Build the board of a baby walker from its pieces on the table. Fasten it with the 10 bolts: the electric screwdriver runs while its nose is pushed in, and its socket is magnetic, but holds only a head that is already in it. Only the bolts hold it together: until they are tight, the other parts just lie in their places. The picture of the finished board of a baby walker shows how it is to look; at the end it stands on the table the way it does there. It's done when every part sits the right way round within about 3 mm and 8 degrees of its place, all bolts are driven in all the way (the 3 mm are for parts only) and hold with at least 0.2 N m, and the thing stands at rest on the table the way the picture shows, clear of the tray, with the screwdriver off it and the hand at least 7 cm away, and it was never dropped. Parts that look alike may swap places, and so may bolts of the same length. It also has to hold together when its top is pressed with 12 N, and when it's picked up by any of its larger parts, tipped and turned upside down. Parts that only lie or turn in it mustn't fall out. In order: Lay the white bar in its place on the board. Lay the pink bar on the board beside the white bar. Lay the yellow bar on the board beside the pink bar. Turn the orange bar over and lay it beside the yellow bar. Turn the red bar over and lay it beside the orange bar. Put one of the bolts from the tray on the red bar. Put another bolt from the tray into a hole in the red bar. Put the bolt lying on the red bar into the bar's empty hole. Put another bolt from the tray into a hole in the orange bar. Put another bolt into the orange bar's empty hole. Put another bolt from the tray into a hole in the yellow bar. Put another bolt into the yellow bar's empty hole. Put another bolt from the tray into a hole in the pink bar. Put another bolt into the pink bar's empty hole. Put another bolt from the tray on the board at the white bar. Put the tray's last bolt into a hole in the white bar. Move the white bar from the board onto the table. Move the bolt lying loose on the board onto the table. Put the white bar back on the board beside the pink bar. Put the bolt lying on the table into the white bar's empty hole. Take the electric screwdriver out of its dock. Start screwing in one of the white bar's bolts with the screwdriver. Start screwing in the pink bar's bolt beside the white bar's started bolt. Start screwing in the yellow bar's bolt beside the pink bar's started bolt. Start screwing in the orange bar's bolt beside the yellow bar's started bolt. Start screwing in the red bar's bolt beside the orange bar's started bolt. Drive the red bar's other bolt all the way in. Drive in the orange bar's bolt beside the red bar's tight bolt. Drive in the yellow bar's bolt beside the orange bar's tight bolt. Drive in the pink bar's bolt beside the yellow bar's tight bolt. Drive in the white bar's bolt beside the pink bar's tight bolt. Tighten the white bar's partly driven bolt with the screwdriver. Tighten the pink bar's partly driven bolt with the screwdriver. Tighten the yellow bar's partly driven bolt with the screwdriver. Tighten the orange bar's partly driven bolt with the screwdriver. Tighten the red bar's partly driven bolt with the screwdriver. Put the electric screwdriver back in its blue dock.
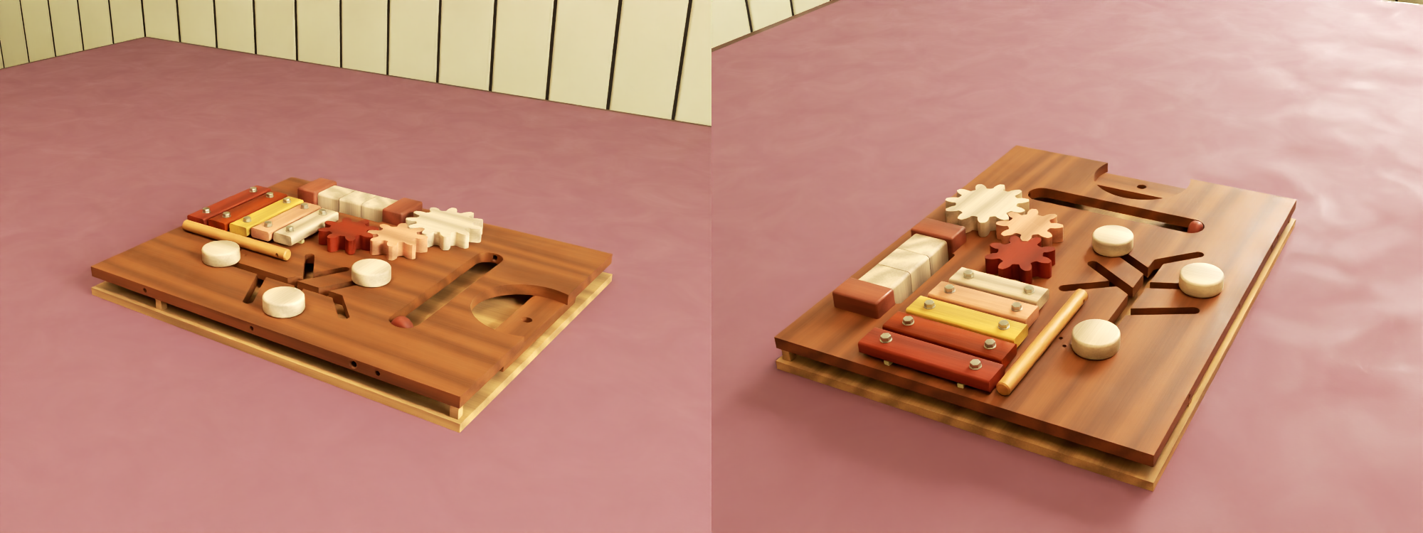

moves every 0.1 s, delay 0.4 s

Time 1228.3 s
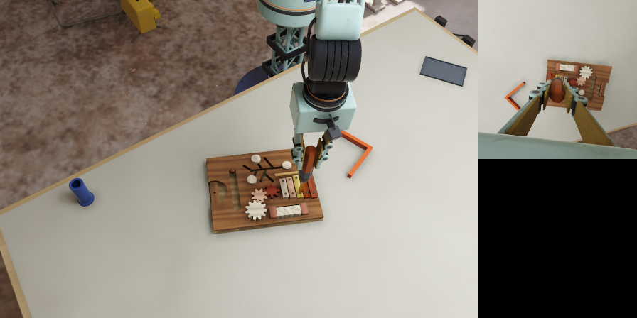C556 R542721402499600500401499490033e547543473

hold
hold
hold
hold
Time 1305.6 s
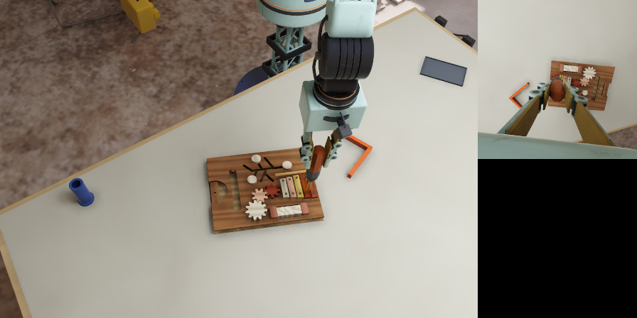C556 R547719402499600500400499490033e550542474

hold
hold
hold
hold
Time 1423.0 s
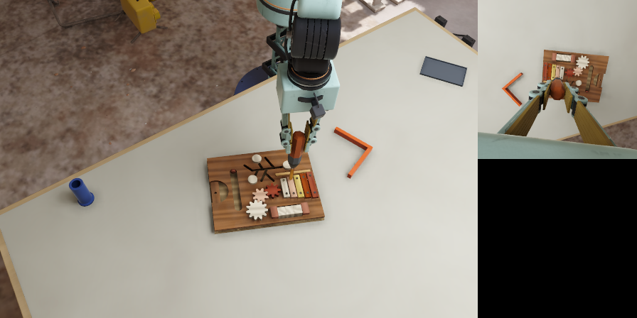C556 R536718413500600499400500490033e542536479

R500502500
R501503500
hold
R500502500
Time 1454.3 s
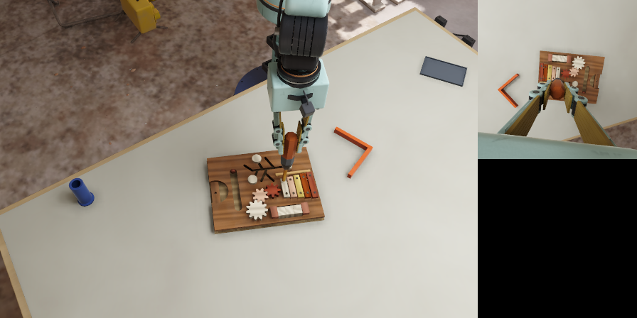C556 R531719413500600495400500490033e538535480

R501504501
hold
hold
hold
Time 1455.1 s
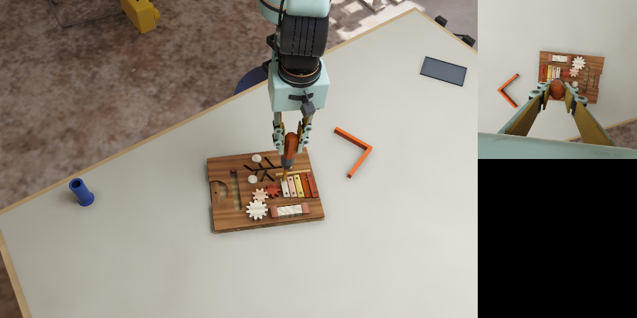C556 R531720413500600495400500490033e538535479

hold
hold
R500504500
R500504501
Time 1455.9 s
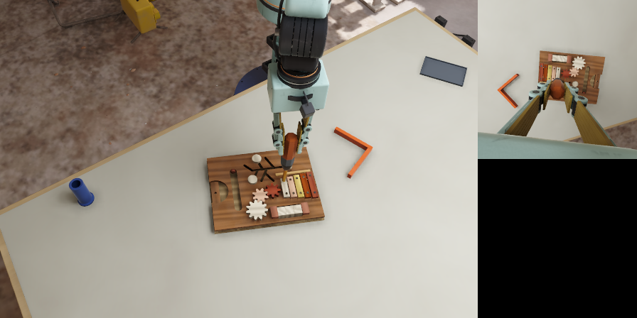C556 R531720413501600495400500490033e538536479

hold
hold
hold
R500501500
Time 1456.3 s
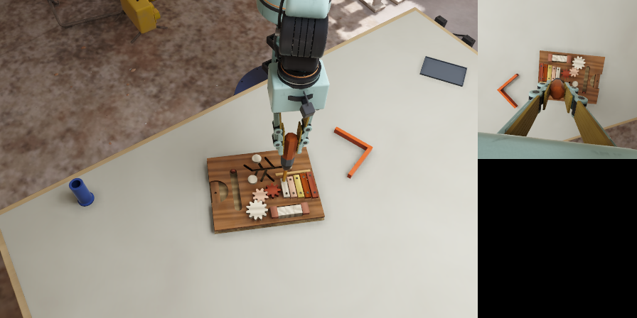C556 R531720413500600495400500490033e538536479

R500500501
R500500501
hold
hold
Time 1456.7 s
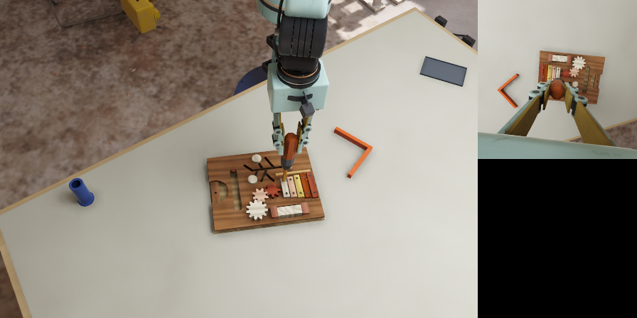C556 R531720413501600495400500490033e538536479

hold
R499501500
R499500500
hold
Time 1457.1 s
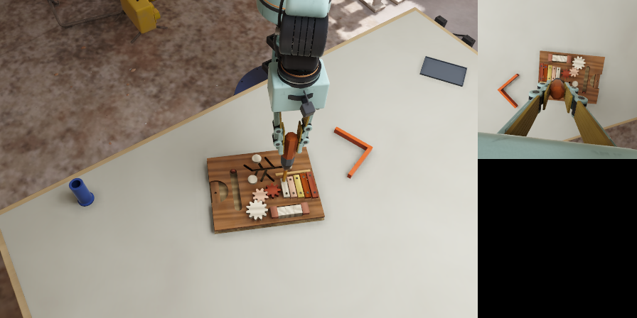C556 R531719413500600495400500491033e538535479

R500500501
hold
hold
R500499500
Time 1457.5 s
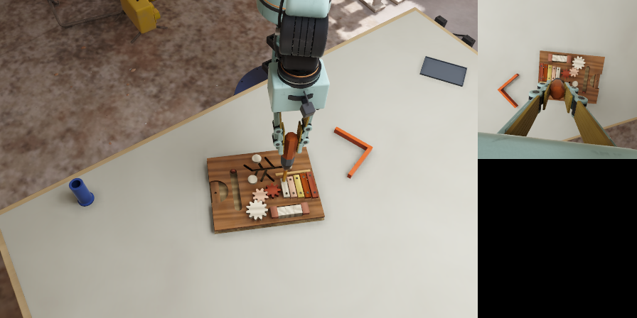C556 R531719413501600495400500490033e538535479

hold
hold
hold
hold
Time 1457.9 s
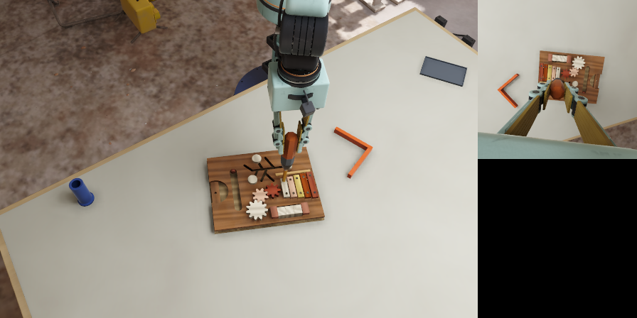C556 R531719413500600495400500491033e538535480

hold
hold
hold
hold
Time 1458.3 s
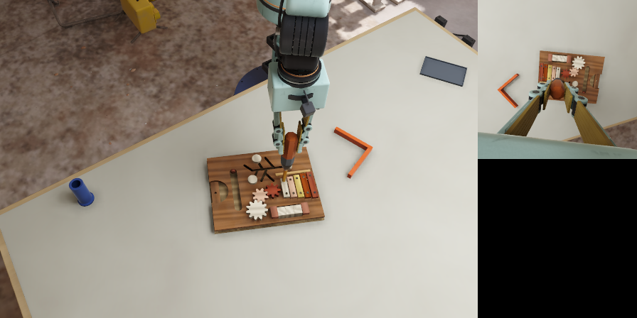C556 R531719413500600495400500490033e538535480

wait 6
R500500500
R500502500
R500503500
hold
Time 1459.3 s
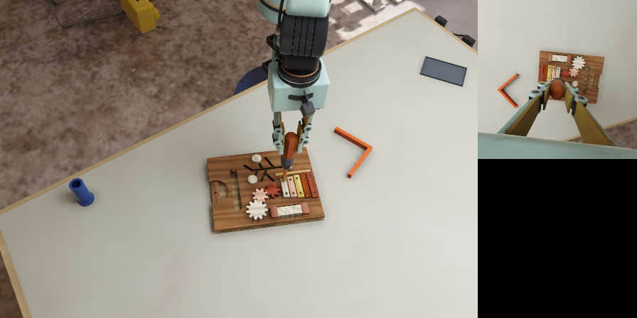C556 R531719413500600495400500490033e538535480

R500503501
hold
hold
hold
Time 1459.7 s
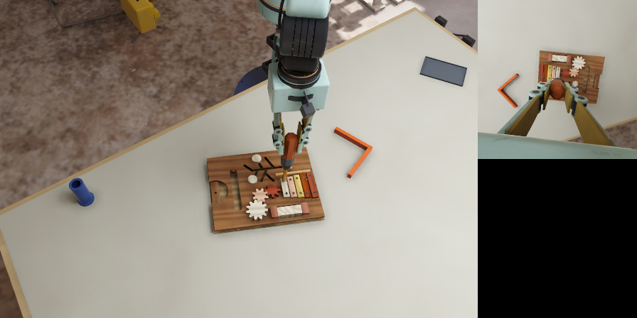C556 R531720413500600495400500490033e538535479

R500503500
hold
hold
R500504501
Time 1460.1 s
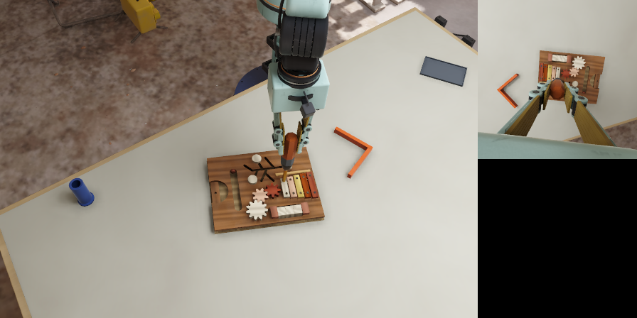C556 R531720413500600495400500490033e538536479

hold
hold
hold
hold
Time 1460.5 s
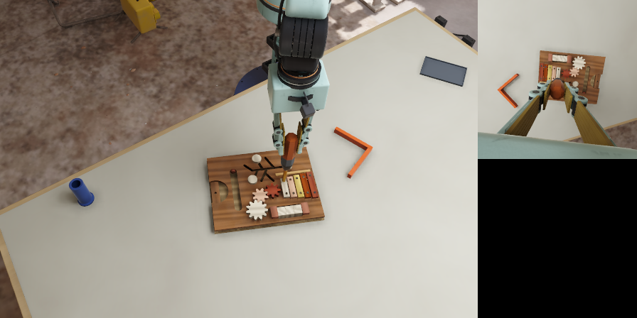C556 R531720413501600495400500490033e538536479

R499504500
hold
hold
hold
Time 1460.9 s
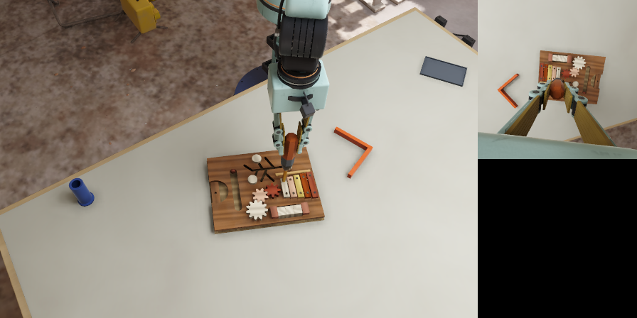C556 R531720413501600495400500490033e538536479

hold
hold
hold
R500504500
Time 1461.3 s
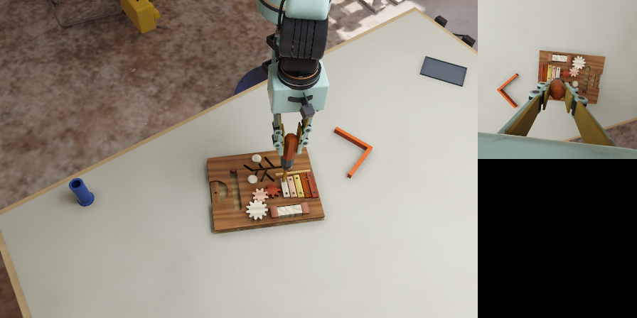C556 R531720413500600495400500490033e538536479

R500504501500500501500
hold
hold
R500503500
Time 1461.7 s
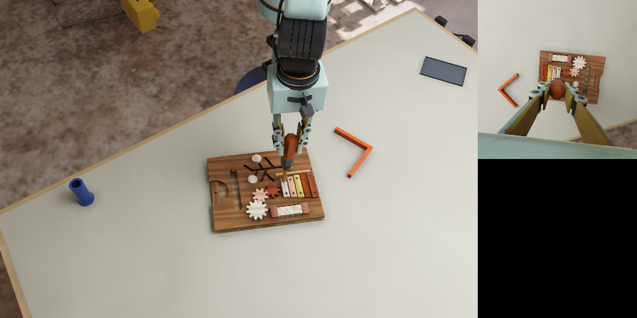C556 R531721413501600495400501490033e538536479

hold
hold
hold
hold
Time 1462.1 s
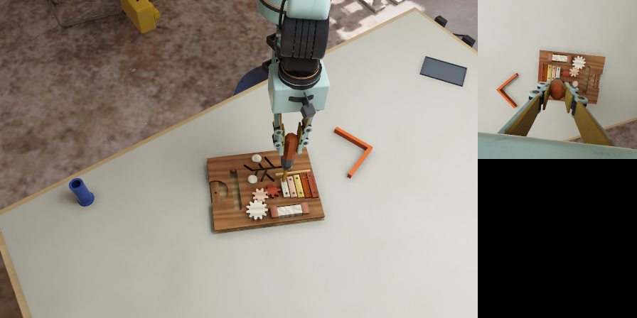C556 R531721413500600495401500490033e538536479

hold
R500504500
hold
hold
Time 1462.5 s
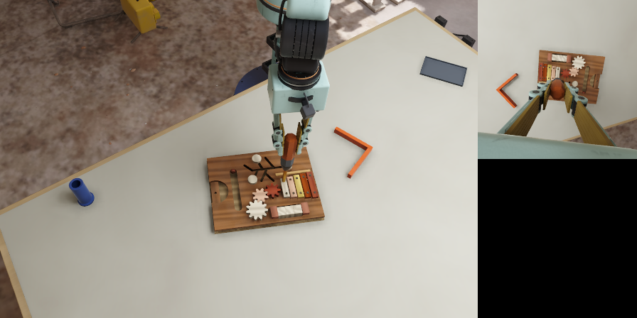C556 R531721413500600495400499490033e538536479

hold
hold
hold
hold
hold
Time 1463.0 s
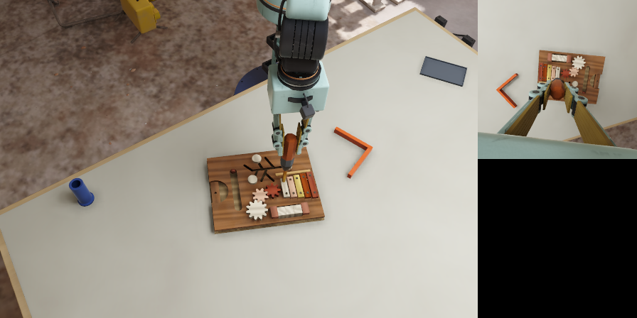C556 R531721413500600495400499490033e538536479

hold
hold
hold
hold
hold
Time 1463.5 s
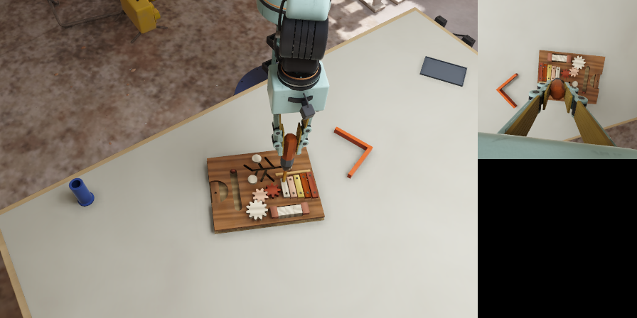C556 R531721413500600495400499490033e538536479

hold
R501499501
R501494500
R501491495
R502491487
R502492482
R502495480
R501499482
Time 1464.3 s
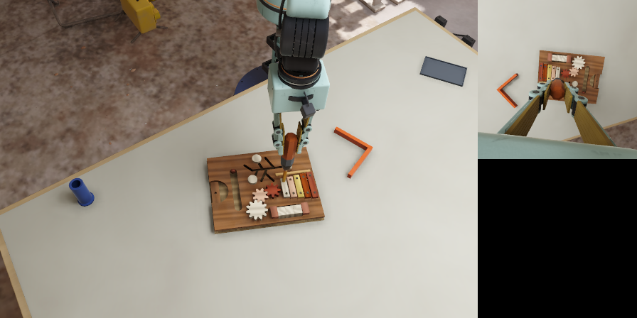C556 R531720413500600495400499490033e538535479

R501499487
R501500491
R501500494
hold
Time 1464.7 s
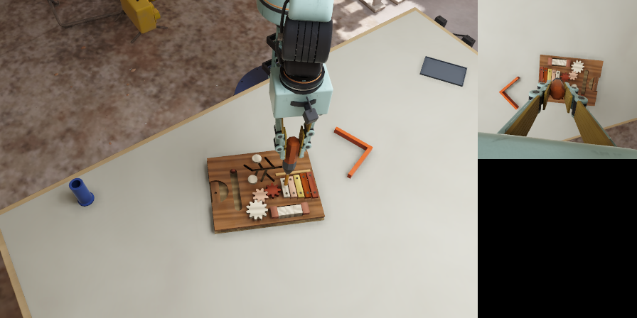C556 R532717407500600497400500490033e539537478

hold
hold
hold
hold
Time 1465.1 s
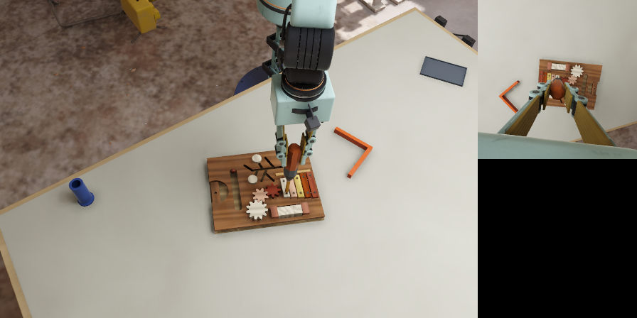C556 R532718403500600496400500490033e539539477

hold
hold
hold
R500499500
hold
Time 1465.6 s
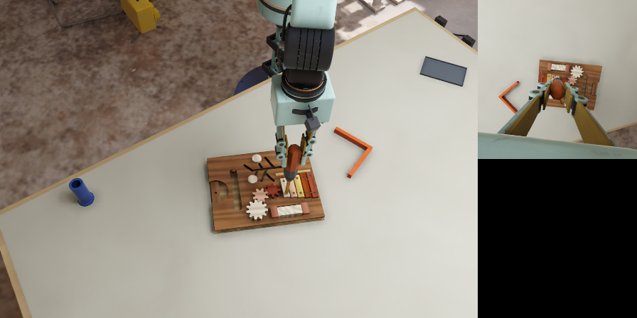C556 R532718402500600495400500490033e539539476

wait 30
R500499500
R500499500499500500500
hold
R500499501
R500500501
hold
hold
R500499500
R500500500500496500500
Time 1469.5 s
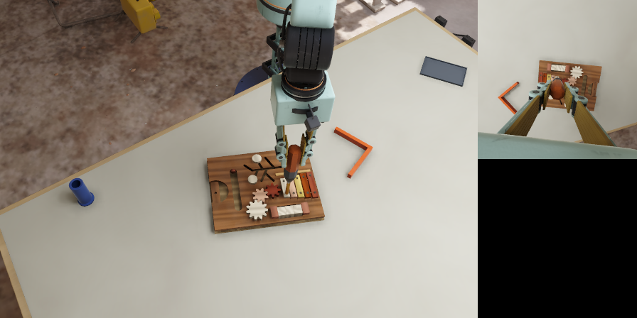C556 R532718402500600494400500490033e539539477

R500499500500489500500
R500499500500483500500
R500498500500481500500
R500499500500480500500
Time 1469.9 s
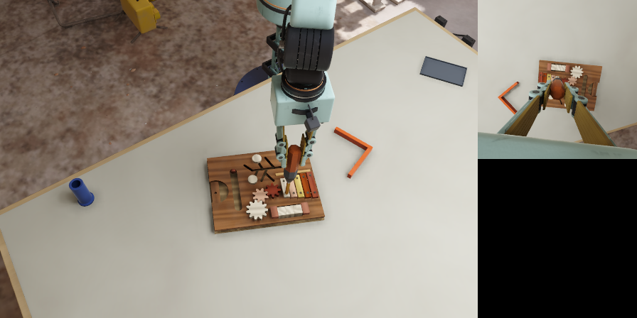C556 R532718402500600495400500490033e539539476

R500499500500480500500
R500499501500485500500
R500498500
R500498500500503500500
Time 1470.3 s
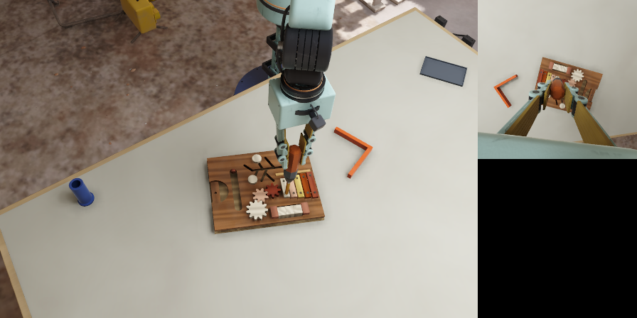C556 R532719402501600495405499470033e539539476

R500498500500511500500
R500500500499517500500
R500501500499519500500
R500500500500519500500
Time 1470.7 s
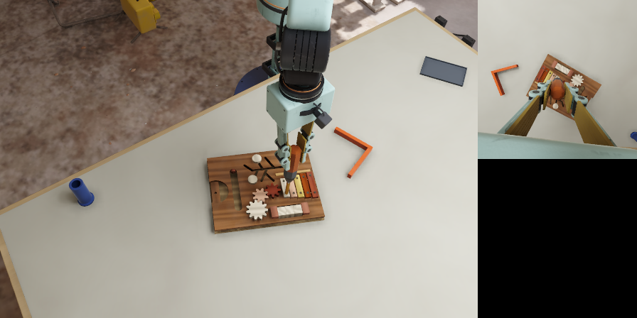C556 R532719403502600495413499451033e538540476

R500500500500519500500
R500499500500515500500
R500499501500508500500
hold
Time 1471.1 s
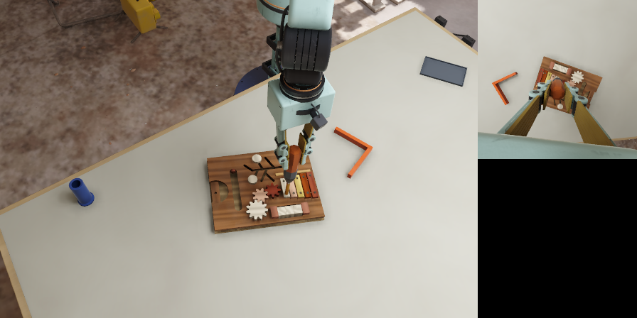C556 R532719403501600494405499470033e539539476

hold
hold
hold
hold
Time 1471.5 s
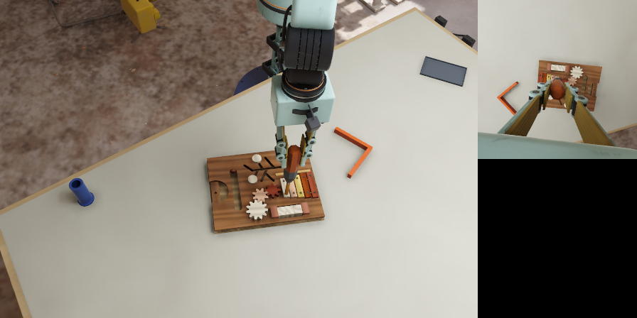C556 R532719402500600494401499490033e539539476

hold
hold
hold
hold
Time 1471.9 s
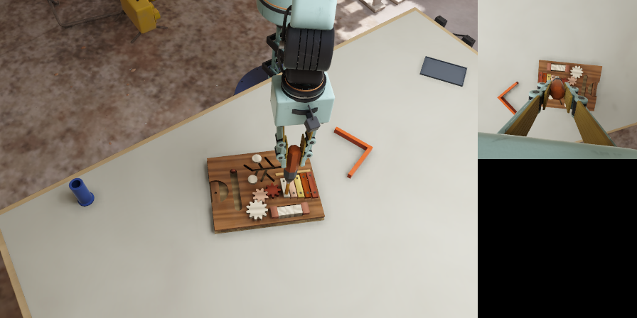C556 R532719403500600494400499490033e539539476

hold
hold
hold
hold
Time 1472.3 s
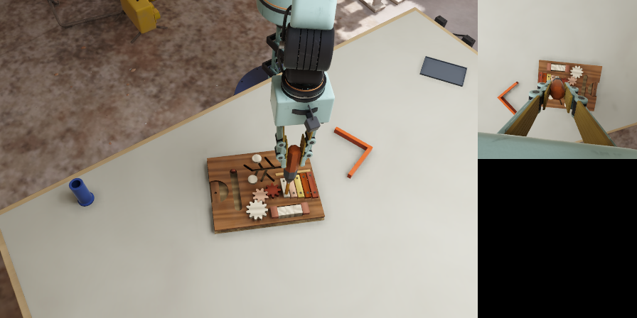C556 R532719403500600494400499490033e539539476

R500498500
hold
hold
hold
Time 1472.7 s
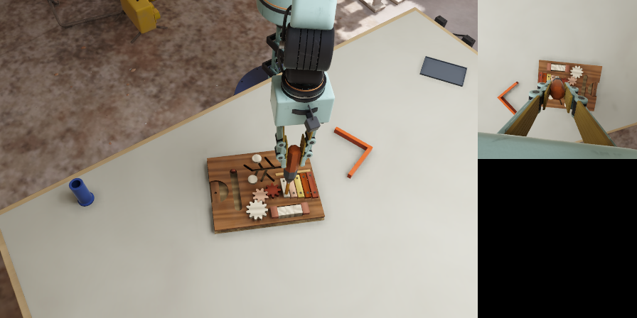C556 R532719403500600494400499490033e539539476

R500499500
R500500500
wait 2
R500499500
hold
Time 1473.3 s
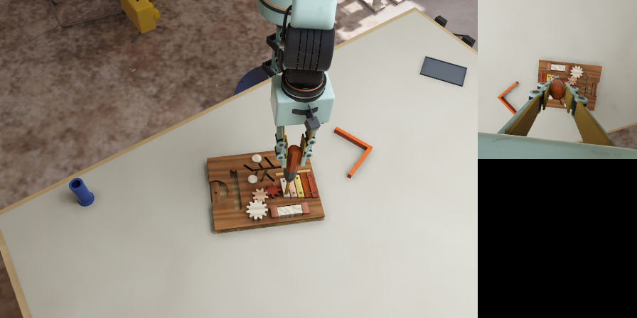C556 R532719403500600495400499490033e539539476

hold
hold
hold
hold
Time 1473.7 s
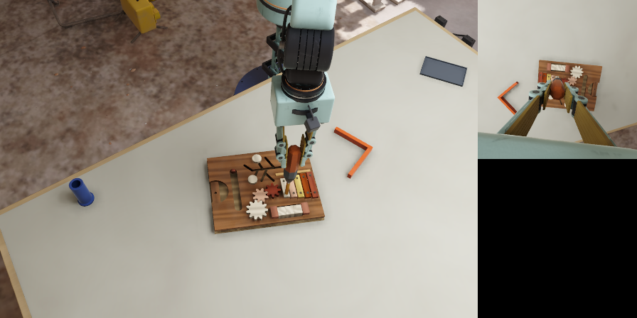C556 R532719403500600495400500490033e539539476

hold
hold
hold
hold
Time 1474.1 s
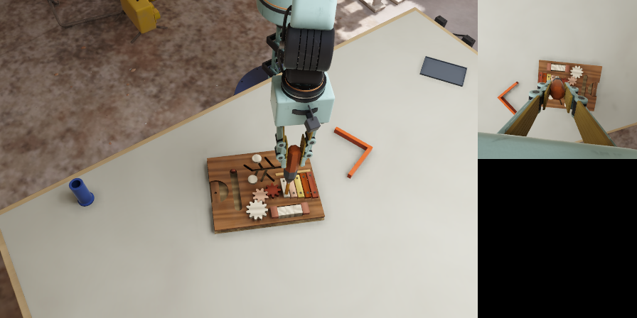C556 R532719402500600495400499490033e539539476

hold
hold
hold
hold
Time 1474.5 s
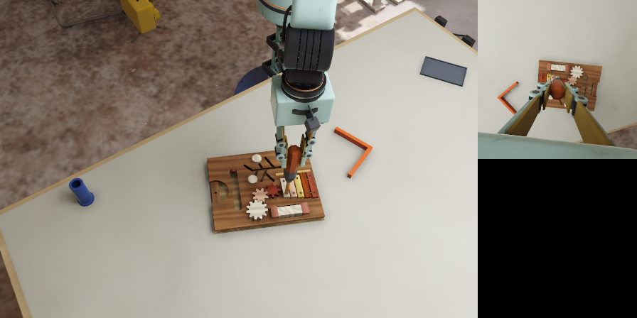C556 R532719402500600495400499490033e539539476

hold
hold
R500498500
R500497500
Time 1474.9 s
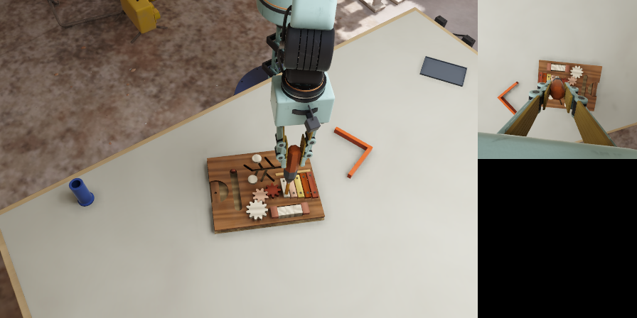C556 R532719402500600495400499490033e539539476

hold
hold
R500500500
hold
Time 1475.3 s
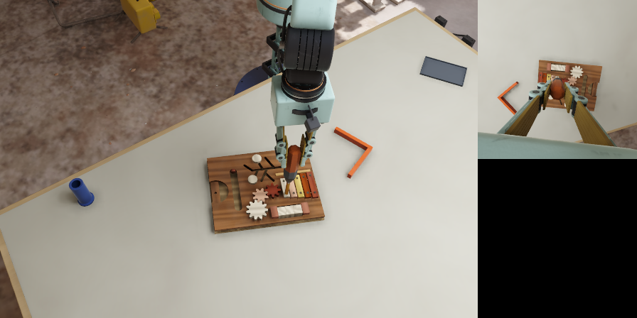C556 R532719402500600495400499490033e539539476

hold
hold
hold
hold
